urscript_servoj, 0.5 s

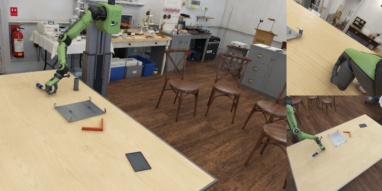R joints -18 44 67 -45 101, 280 -618 769, 11 -6 -99, 12 -99 8, 0, tips 18 39 106, 19 50 107, 6 44 64, -10 42 58. Torso joints 820. Base. Camera 2032 -1304 1657, -67 63 -40, 63 76 15
servoj([-0.3151, 0.7764, 1.1711, -0.7768, 1.7614])
rq_move(255)
set_thumb([0.018, 0.039, 0.106])
set_index([0.019, 0.050, 0.107])
set_middle([0.006, 0.044, 0.064])
set_ring([-0.010, 0.042, 0.058])
set_torso([0.820])
set_base([0.000, 0.000, 0.0000])

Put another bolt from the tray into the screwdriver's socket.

servoj([-0.3430, 0.7746, 1.2176, -0.7986, 1.7827])
set_thumb([0.018, 0.043, 0.103])
set_index([0.020, 0.048, 0.105])
set_ring([-0.010, 0.041, 0.058])
set_base([0.000, 0.000, 0.0005])
